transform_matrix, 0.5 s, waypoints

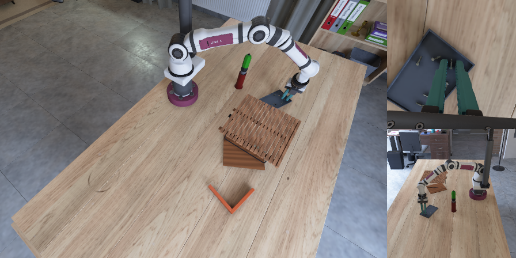R 474 293 17, -3 23 -97, 99 11 0, 13. Camera 410 -489 725, -28 41 -87, 82 57 0
matrix: -0.106 0.994 -0.027 0.474 0.968 0.109 0.225 0.293 0.227 -0.003 -0.974 0.017; gripper: 0.013

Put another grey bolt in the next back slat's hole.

matrix: -0.119 0.989 -0.086 0.474 0.859 0.146 0.490 0.283 0.497 -0.015 -0.867 0.036
